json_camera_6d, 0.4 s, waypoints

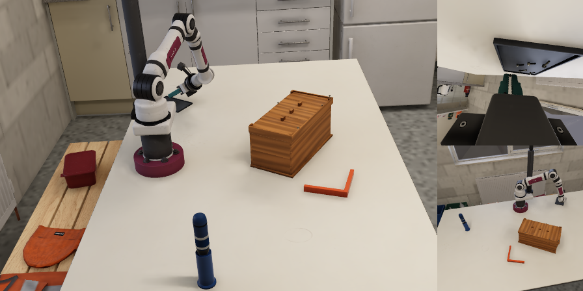R -195 -215 2325, -60 23 77, -62 47 -63, 6. Camera 975, -8 -87 -49
{"arm": {"position": [-0.195, -0.215, 2.325], "rotation": [0.507, 0.851, 0.135, -0.620, 0.469, -0.628], "gripper": 0.006}}

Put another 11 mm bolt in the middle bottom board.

{"arm": {"position": [-0.091, -0.236, 2.201], "rotation": [0.753, 0.655, -0.052, -0.618, 0.678, -0.398], "gripper": 0.000}}
